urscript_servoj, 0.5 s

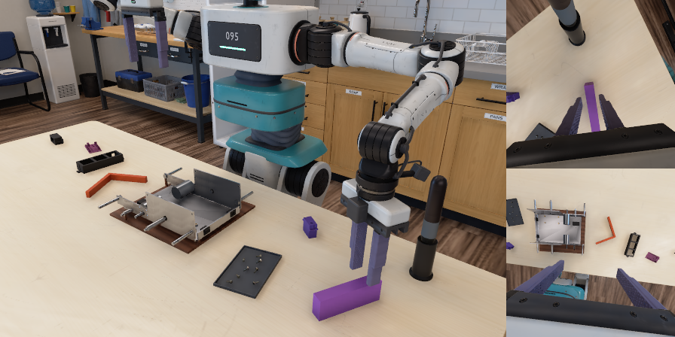R joints 120 43 -80 117 125 -106 80, 319 -162 377, 0 -1 -100, 1 -100 1, 128. L joints 84 85 -99 85 91 -75 -25, 387 568 75, 0 0 -100, 42 91 0, 41. Torso joints 356. Base. Camera 990 831 577, -67 -61 -42, -67 75 -1
servoj([2.0917, 0.7537, -1.3902, 2.0350, 2.1746, -1.8512, 1.4019]) # right
rq_move(0) # right
servoj([1.4656, 1.4804, -1.7311, 1.4796, 1.5895, -1.3033, -0.4352]) # left
rq_move(173) # left
set_torso([0.356])
set_base([0.000, 0.000, 0.0000])

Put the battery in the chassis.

servoj([1.4305, 1.4607, -1.7464, 1.4636, 1.5860, -1.2587, -0.4292]) # left
set_base([0.000, 0.000, 0.0004])
